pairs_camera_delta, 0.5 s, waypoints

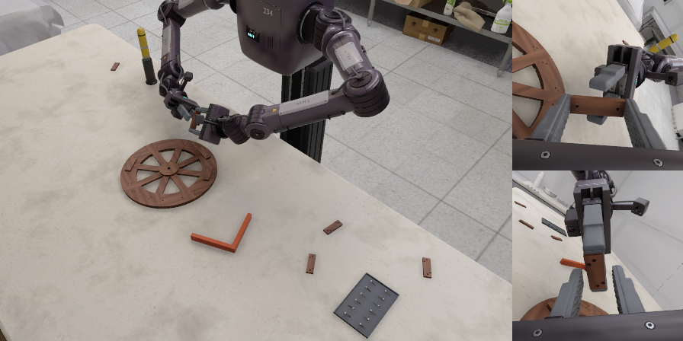R -200 -163 1348, 46 57 -68, -70 -24 -68, 31. L -185 -155 1331, -65 -20 74, 31 -95 2, 58. Base. Camera 1739, -1 -71 -70

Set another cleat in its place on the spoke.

R: position x=-29 y=-21 z=+28 rotation rx=+1.3 ry=-0.6 rz=+1.4 grip=+40 | L: position x=+5 y=+32 z=-24 rotation rx=-12.2 ry=+4.9 rz=+1.7 grip=-10
